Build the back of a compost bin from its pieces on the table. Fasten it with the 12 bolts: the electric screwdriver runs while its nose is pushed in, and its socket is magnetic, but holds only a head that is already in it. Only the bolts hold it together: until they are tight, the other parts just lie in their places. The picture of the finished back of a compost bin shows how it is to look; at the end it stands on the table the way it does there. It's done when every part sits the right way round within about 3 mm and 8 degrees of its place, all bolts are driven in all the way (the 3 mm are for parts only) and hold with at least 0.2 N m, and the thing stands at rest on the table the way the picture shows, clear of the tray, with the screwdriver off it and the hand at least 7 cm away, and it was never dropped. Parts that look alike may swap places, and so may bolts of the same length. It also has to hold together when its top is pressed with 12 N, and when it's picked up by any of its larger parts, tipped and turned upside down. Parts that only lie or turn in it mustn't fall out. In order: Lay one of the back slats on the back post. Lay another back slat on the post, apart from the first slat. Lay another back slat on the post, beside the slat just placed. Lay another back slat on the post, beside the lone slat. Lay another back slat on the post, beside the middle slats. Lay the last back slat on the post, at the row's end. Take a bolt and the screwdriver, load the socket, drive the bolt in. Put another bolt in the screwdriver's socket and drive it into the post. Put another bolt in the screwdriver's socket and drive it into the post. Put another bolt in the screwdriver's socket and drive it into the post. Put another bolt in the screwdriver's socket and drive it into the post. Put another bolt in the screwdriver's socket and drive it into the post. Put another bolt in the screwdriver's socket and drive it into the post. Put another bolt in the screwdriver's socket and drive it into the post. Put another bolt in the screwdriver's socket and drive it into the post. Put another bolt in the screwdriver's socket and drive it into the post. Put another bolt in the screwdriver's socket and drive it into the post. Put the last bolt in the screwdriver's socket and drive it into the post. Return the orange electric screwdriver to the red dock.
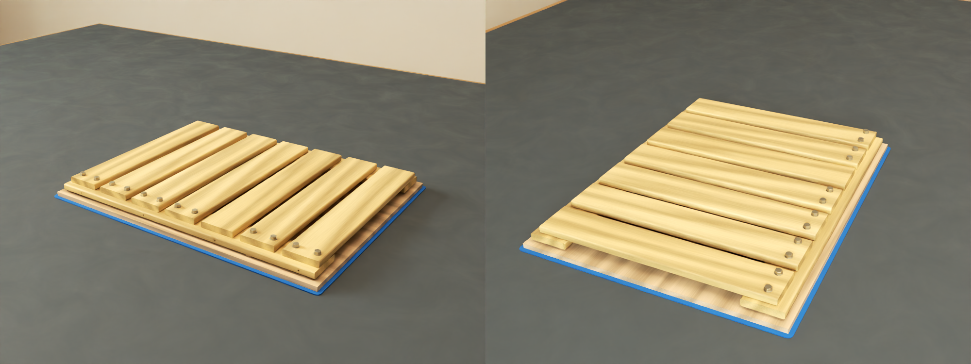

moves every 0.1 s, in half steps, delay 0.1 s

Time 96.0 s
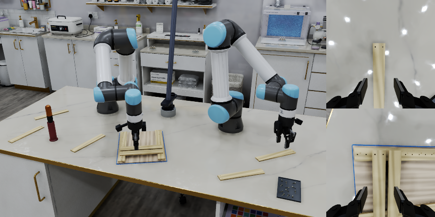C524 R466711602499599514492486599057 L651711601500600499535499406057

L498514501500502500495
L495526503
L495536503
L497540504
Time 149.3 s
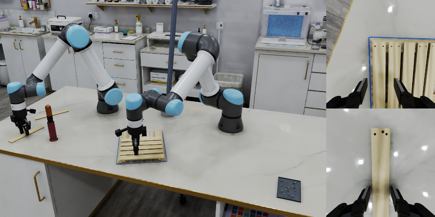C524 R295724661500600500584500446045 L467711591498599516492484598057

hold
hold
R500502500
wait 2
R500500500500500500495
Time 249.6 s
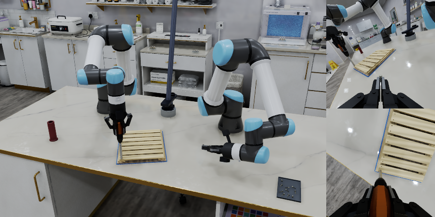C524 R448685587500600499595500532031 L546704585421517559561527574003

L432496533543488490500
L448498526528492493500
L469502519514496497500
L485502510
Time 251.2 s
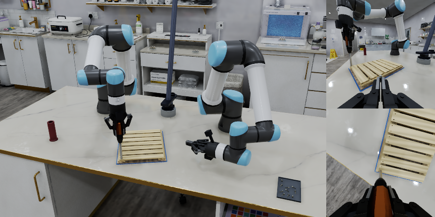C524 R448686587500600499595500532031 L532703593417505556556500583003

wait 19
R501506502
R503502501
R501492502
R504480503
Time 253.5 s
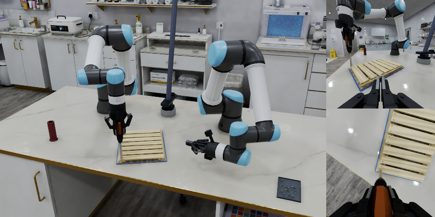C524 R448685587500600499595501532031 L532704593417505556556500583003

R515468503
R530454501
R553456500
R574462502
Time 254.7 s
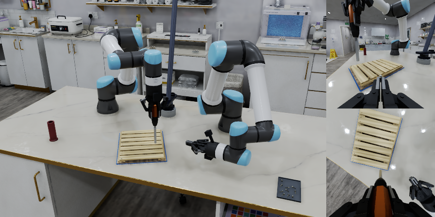C524 R496662591500600500595500532031 L532704593417505556556500583003

R598472507
R596472508
R592478506
R585486505
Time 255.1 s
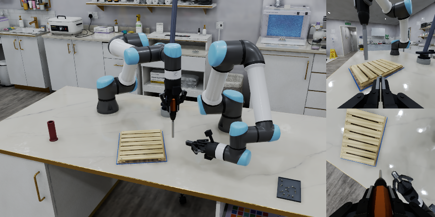C524 R518657593500600500595500532031 L532703593417505556556500583003

R571498504
R554504502
R533508502
R516506500
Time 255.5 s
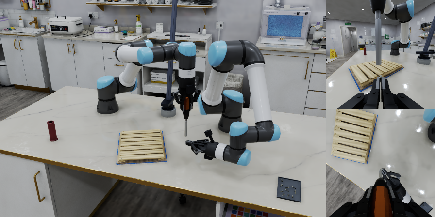C524 R530657594500600500595500532031 L532704593417505556556500583003

R506502499
hold
hold
hold
hold
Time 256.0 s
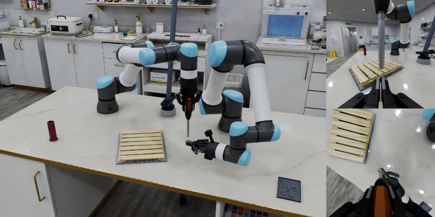C524 R531658594500600500595500532031 L532704593417505556556500583003

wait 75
R498504501
R497508499
R497512499
R497516499
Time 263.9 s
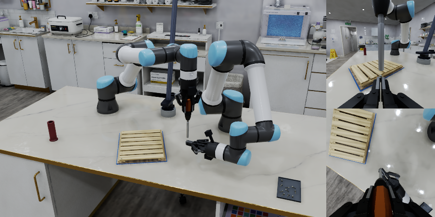C524 R530660594500600500595500532031 L532704593417505556556500583003

R498516501
R498512501
R500510500
R500510500
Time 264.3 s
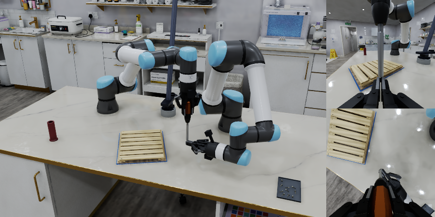C524 R530662594501600500595500532031 L532704593417506556556500583003

R500514500
R500514500
hold
hold
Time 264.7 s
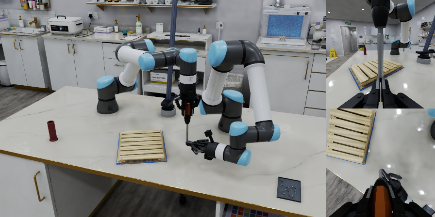C524 R530664594500600500595500532031 L532704593417506556556500583003

R500504500
R500500500
R500498500
R499498498
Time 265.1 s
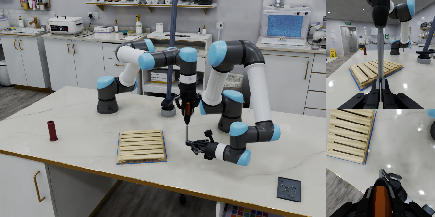C524 R530663594500600500595500532031 L532704593417506556556500583003

R499498498
hold
hold
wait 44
L500500500500500500514
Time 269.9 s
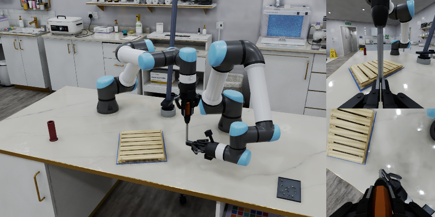C524 R530663594500600500595499532031 L532704593417505556556500583003

L500500500500500500503
R501496502 L503500496
R501490502 L510500492
R498486501 L522500486497502499500
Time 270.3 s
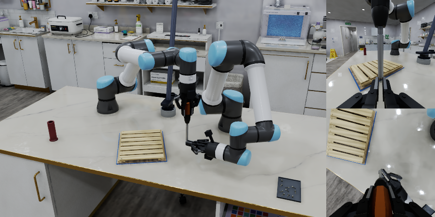C524 R530663594500600500595500532031 L532704592417506556556500583008

R493480499 L537500475495502498500
R479480500 L556502464490504494500
R462486501 L575504458482506492500
R443496500 L587506454475508489500
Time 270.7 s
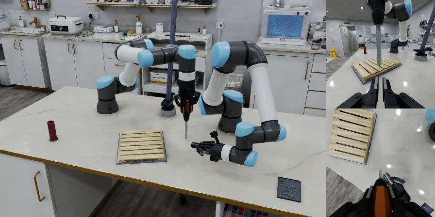C524 R527659594500600500595500532031 L542704586419511557558503581008

R424506499 L588506453472510483500
R409512496 L592506451469510481500
R403514499 L592508451470510478500
R402516500 L593508449470508475500
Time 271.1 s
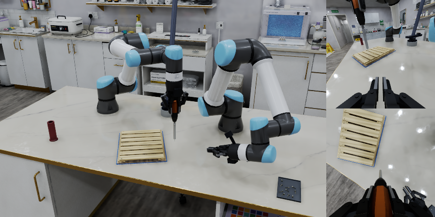C524 R509661593501600500595499532031 L562705576425533557564513576008

R403514499 L593508449470506475500
R402516497 L597508448469506474500
R407516497 L595508449470506471500
R405516498 L597508448471504468500
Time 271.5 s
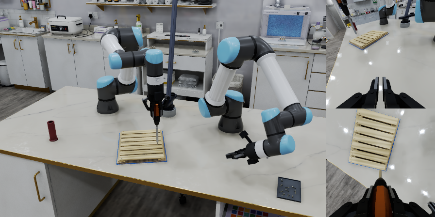C524 R488665593501600500595499532031 L583707564436558550570516570008

R409514498 L594508448474500469500
R407514497 L596508447473500467500
R405514498 L594508448472498465500
R409516500 L593506449472496465500
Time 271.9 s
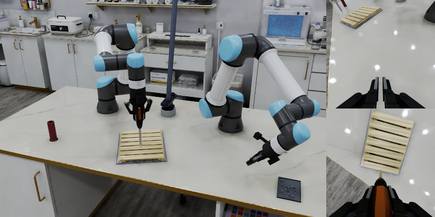C524 R467669592501600500595499532031 L604709553452580537574513566008

R419518499 L594506450473496464500
R434522500 L595508449475494463500
R454522500 L595508449474492462500
R472522499 L594510450474490462500
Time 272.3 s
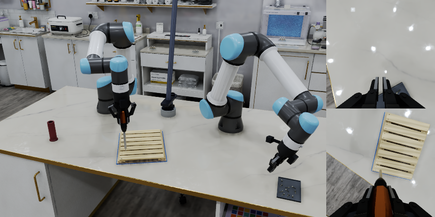C524 R450674592501600500595499532031 L625710542474595519573507568008

R488518500 L587512454476490465500
R497510499 L569518464480492472500
L550524475486494478500
L528524484491496484500
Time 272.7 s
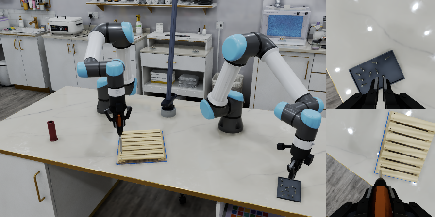C524 R448677592500600500595500532031 L643713533495600503569502572008

L510520494
L500516500
hold
hold
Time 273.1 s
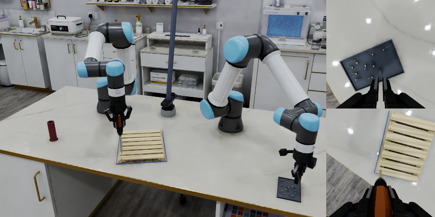C524 R448677592500600500595500532031 L645717532500600500569500573008

hold
hold
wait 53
R499502503 L500506500498496501500
R499504503 L499512498498492501500
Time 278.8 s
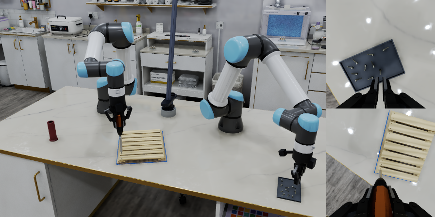C524 R448677592500600500595500532031 L645717532500600500568500573008

R499508503 L500518500500490500500
R497510504 L500522500500490500500
R497512504 L499520503500494500500
R497510502 L499516503
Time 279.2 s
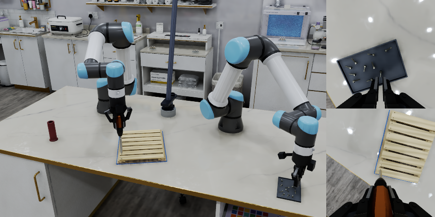C524 R448680592500600500595500532031 L645721532499600500563501578008

R498508501 L500510500
R500506500 L500508500
R500506500 L500504500
R500510500 L500504500
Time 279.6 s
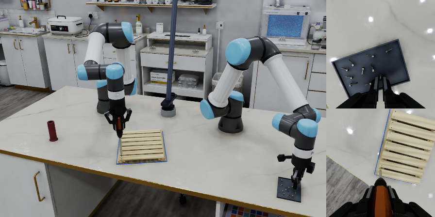C524 R447681593500600500595500532031 L645724532499600500563501578008

R500512500
R500510500
hold
hold
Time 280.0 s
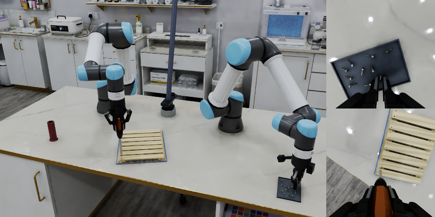C524 R447682592501600500595499532031 L645724532499600500563501578008

hold
R500498500
hold
hold
